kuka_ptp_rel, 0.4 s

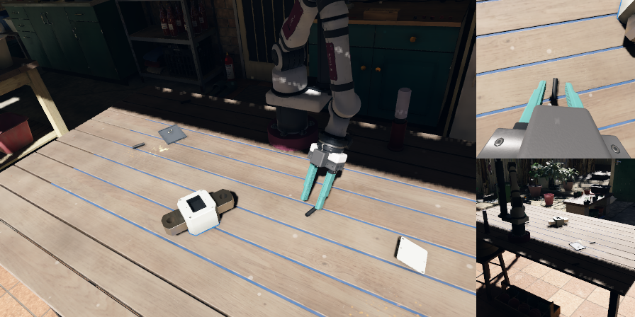R joints -51 35 129 -87 30 136, 298 199 44, 44 -14 -89, -29 -96 1, 36. Camera 872 454 650, -63 -51 -59, -54 83 -14

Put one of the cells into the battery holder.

PTP_REL {A1 2.60, A2 3.74, A3 -1.95, A4 -4.32, A5 -2.06, A6 3.36}
GRIP(20.3)
